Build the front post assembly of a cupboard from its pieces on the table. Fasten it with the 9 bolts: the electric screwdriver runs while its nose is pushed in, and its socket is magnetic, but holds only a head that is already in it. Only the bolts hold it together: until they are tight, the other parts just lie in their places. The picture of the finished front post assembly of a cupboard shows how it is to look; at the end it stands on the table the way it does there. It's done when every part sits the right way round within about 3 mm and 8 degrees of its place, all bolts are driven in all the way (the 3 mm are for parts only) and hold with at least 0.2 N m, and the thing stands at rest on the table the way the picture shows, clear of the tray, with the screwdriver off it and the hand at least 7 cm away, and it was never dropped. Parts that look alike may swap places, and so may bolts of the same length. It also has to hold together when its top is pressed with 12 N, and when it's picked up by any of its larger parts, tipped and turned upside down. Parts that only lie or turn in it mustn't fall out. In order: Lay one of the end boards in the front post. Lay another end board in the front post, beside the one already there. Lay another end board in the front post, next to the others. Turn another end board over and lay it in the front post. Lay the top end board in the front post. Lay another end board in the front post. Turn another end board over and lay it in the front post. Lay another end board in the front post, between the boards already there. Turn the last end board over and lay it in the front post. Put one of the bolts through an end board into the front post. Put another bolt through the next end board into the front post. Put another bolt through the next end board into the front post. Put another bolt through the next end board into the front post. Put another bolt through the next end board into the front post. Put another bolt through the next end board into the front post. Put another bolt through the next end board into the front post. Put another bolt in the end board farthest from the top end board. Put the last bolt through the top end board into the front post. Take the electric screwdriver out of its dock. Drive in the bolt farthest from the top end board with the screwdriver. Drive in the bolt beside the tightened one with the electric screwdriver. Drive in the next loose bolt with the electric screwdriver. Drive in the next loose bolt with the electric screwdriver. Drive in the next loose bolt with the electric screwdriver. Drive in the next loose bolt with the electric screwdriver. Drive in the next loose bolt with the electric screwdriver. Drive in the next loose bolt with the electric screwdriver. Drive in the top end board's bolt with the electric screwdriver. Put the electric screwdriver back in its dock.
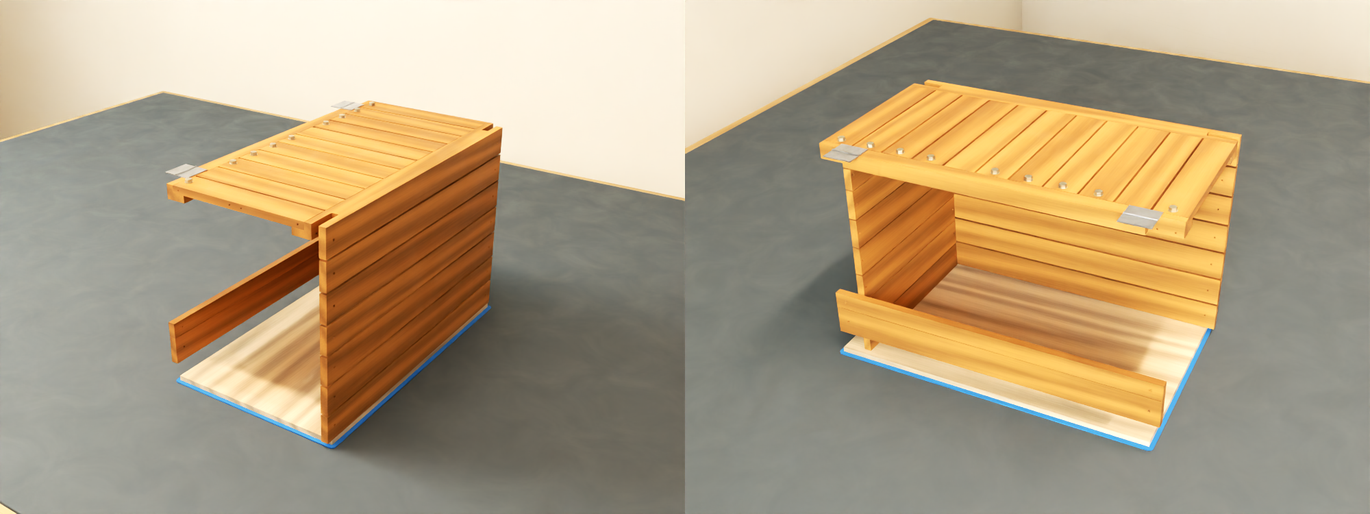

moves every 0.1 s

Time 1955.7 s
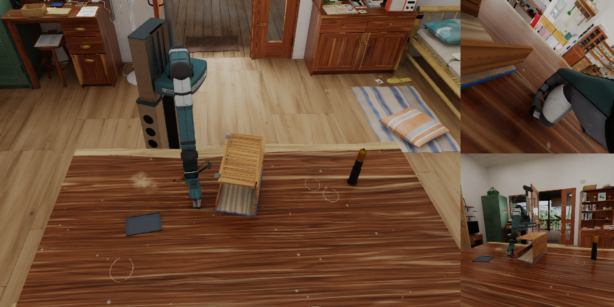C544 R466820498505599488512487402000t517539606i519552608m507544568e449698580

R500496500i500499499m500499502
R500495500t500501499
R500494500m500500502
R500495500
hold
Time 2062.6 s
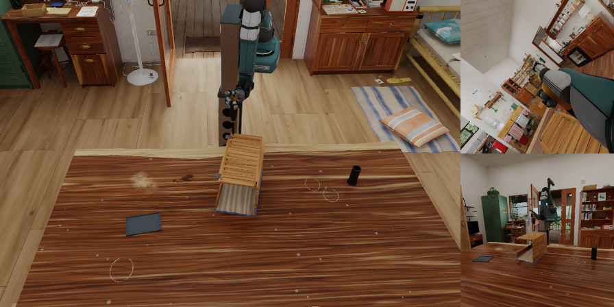C544 R511720549535490407406496465000t568593579i521540577m505536572e525643626

R500504500
R500506500
R500506500
R500506500
hold
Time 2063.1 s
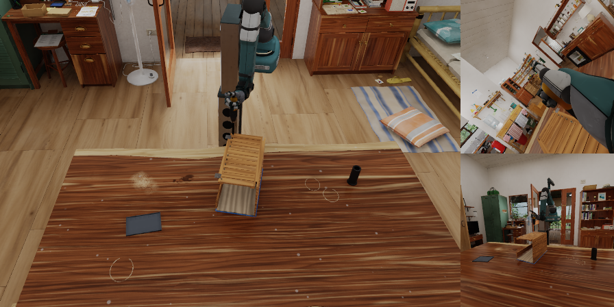C544 R511721549535491407406496465000t569593579i521540577m505536572e525644625

hold
Rm500501491
hold
R500505501
hold
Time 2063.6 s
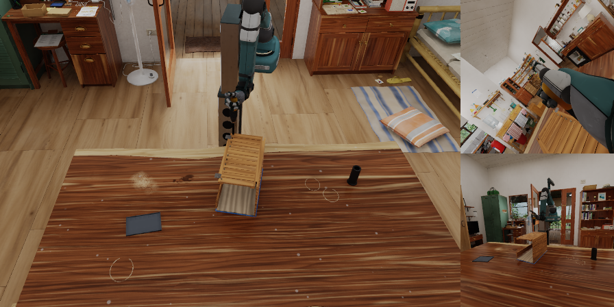C544 R511722549535492407406496465000t569593579i521540577m505535572e525644625

hold
R499504500
hold
R499503501
hold
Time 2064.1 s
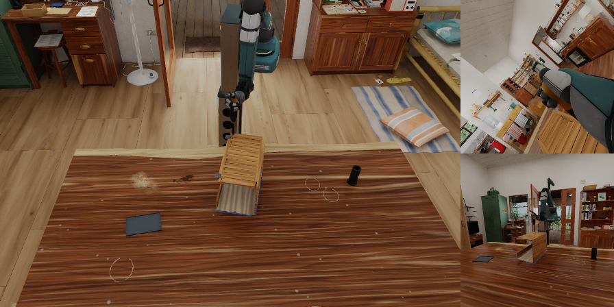C544 R511722549535492407406496465000t569593579i521540577m505535572e525644624

R499503500
hold
R500504500
hold
hold
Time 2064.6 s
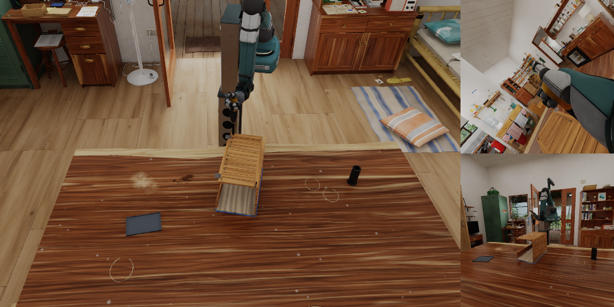C544 R511722549535491407406496465000t569593579i521540577m505535572e525645624

hold
R499504501
hold
hold
hold
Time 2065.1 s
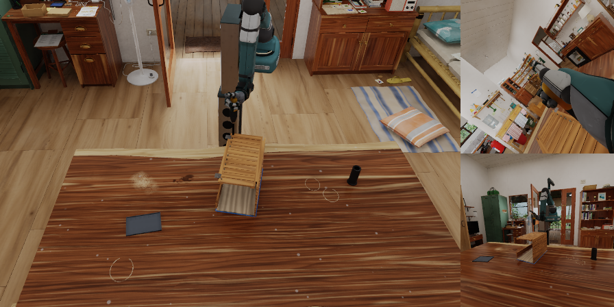C544 R511722549535492407406496465000t569593579i521540577m505535572e525645624

hold
hold
hold
hold
hold
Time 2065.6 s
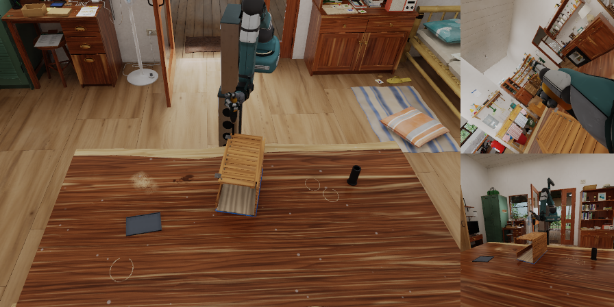C544 R511723549535491407406496465000t569593579i521540577m505535572e525645624

R499504500
hold
hold
hold
hold
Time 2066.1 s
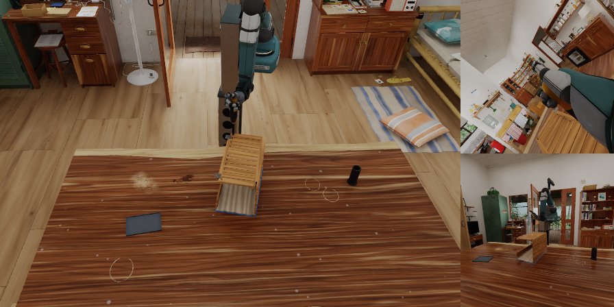C544 R511723549535492407406496465000t569593579i521540577m505535572e525645624

R500504501
hold
hold
hold
hold
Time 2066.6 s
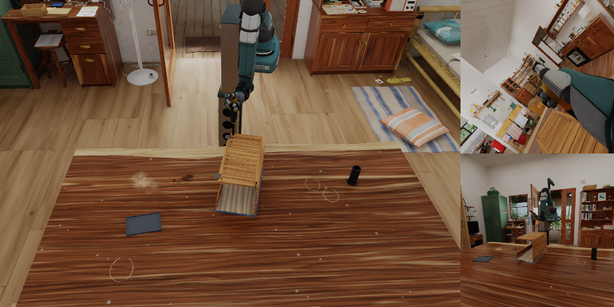C544 R511723549535492407406496465000t569593579i521540577m505535572e525645624

hold
R499503500
hold
hold
R500504500
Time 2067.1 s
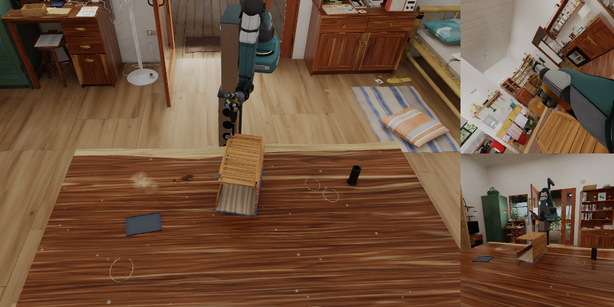C544 R511723549535491407406496465000t569593579i521540577m505535572e525645624

hold
hold
hold
R499503500
hold
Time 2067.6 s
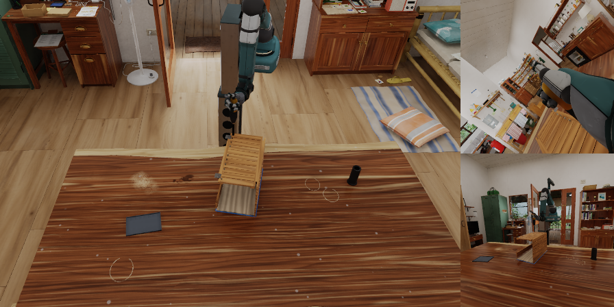C544 R511723548535492407406496465000t569593579i521540577m505535572e525645624

hold
hold
Ri501500492m501502491
hold
hold
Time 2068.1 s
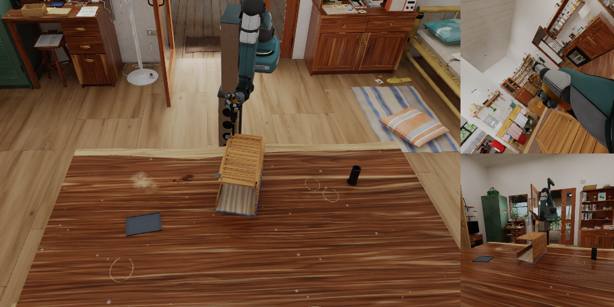C544 R511723548535492407406496465000t569593579i522539576m505534570e525645624

Rm500502491
hold
hold
hold
hold
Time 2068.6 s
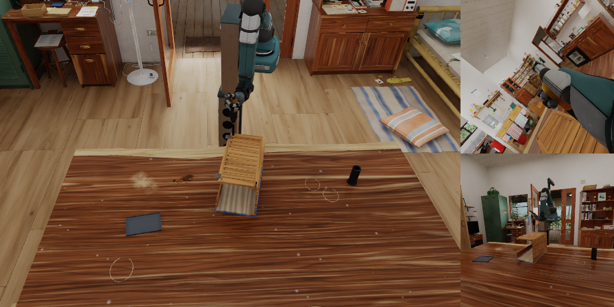C544 R511723548535492407406496465000t569593579i522539576m505534570e525645624

hold
hold
hold
hold
hold
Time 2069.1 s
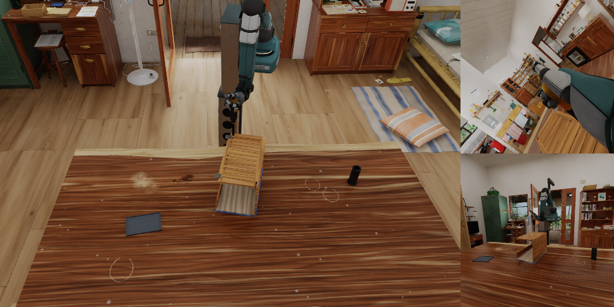C544 R511723548535491407406496465000t569593579i522539576m505534570e525645624

hold
hold
hold
hold
hold
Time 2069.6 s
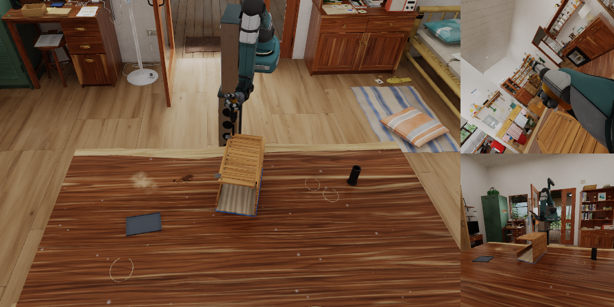C544 R511723548535491407406496465000t569593579i522539576m505534570e525645624

hold
hold
hold
hold
hold
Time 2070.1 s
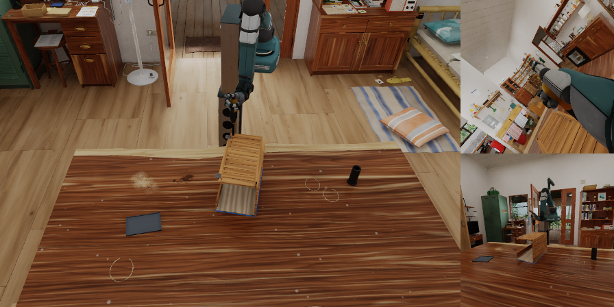C544 R511723548535491407406496465000t569593579i522539576m505534570e525645624

hold
hold
hold
hold
hold
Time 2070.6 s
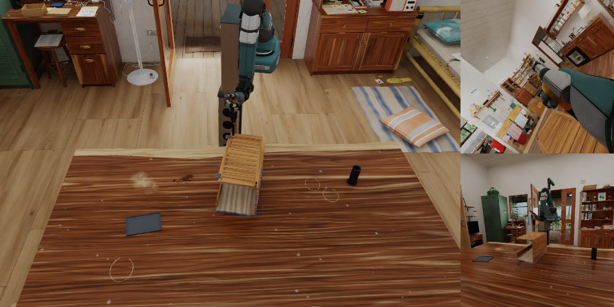C544 R511723548535491407406496465000t569593579i522539576m505534570e525645624

hold
hold
hold
hold
hold
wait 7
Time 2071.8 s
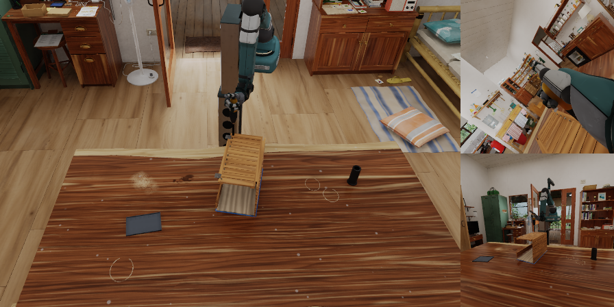C544 R511723548535491407406496465000t569593579i522539576m505534570e525645624

hold
hold
hold
hold
hold
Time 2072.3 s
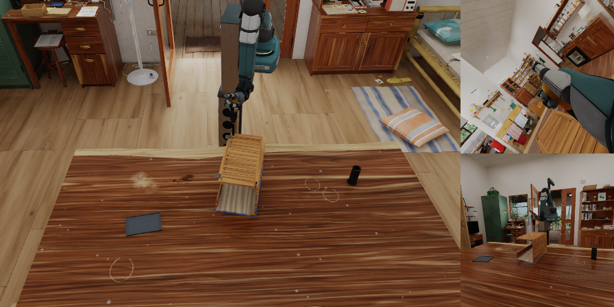C544 R511723548535491407406496465000t569593579i522539576m505534570e525645624

hold
hold
hold
hold
hold
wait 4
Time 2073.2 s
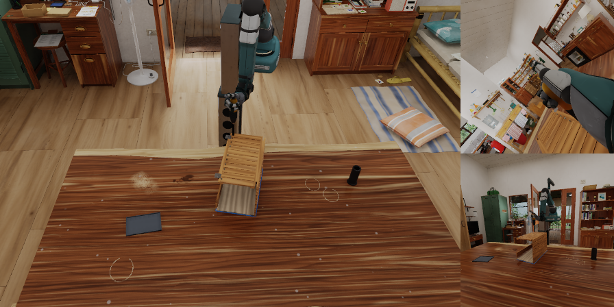C544 R511723548535491407406496465000t569593579i522539576m505534570e525645624

hold
hold
hold
hold
hold
hold
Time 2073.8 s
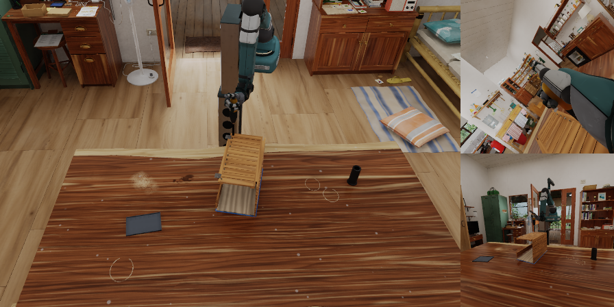C544 R511723548535491407406496465000t569593579i522539576m505534570e525645624

hold
R500502501
R500500501
R500497500
R500495500
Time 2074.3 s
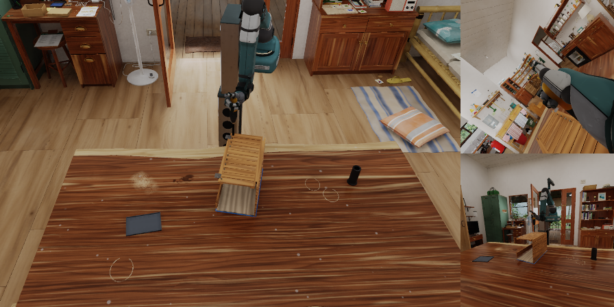C544 R511722548535491407406496465000t569593579i522539576m505534570e525644624

R500494501
R500492501
R500492501
R500494501
R500496498
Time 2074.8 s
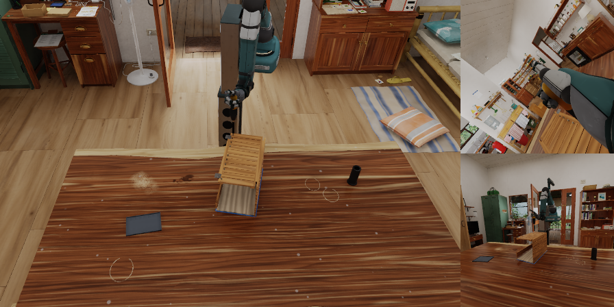C544 R511719549535490407406496465000t569593579i522539576m505534570e525642626

R499496491
R498495486501500501500
R498496484
R498498486501500501500
R499502491
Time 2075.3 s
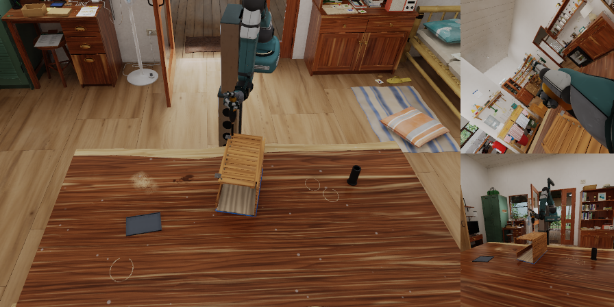C544 R510718542536491407407496465000t569593579i522539576m505534570e526642626

R499504496
hold
hold
hold
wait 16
R502500501
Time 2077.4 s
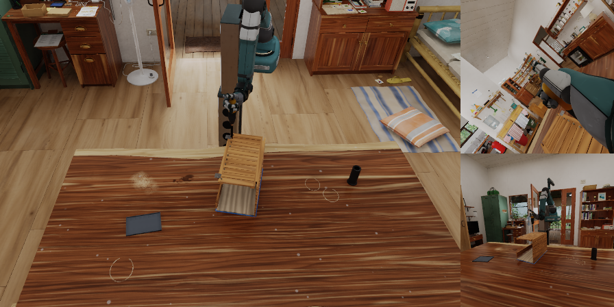C544 R510719541536491407407496465000t569593579i522539576m505534570e525643625

R502501501
R502502500
R501503499500500501500
R501503500
R501504500
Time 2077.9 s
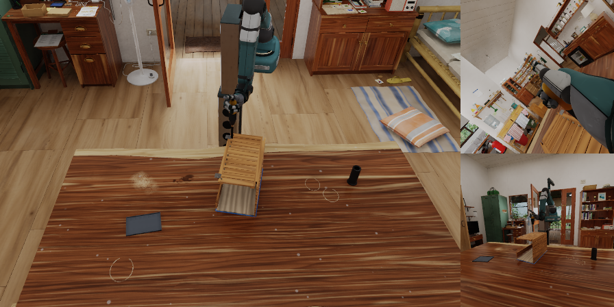C544 R510720541536491407407495464000t569593579i522539576m505534570e525645624

R501505500501500500500
R500508500
R500508500
R500507501
hold
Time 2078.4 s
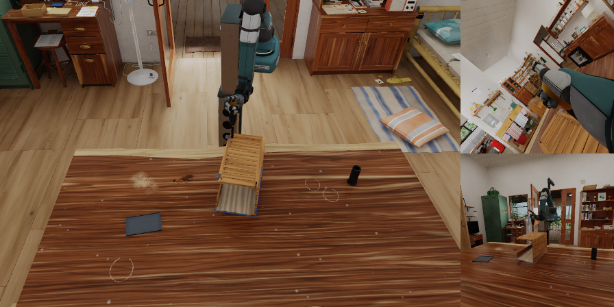C544 R511722541536493407407495464000t569593579i522539576m505534570e525645623

R499507500m500502491
hold
hold
hold
R499505500
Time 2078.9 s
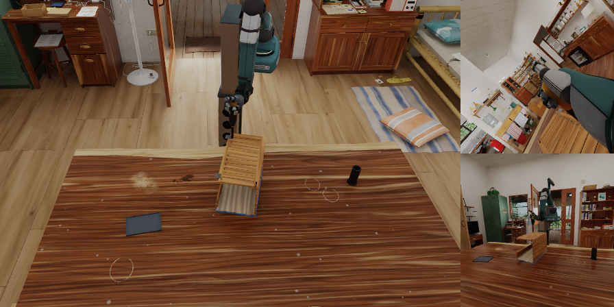C544 R511722541536493407407495464000t569593579i522539576m505534570e525646623

hold
R499505500
R499506500
hold
hold
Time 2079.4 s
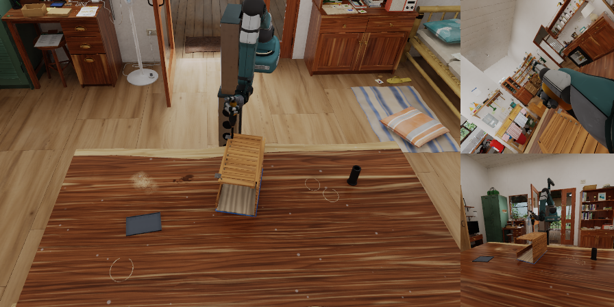C544 R511722541536493407407495464000t569593579i522539576m505534570e525646623

hold
hold
hold
hold
hold
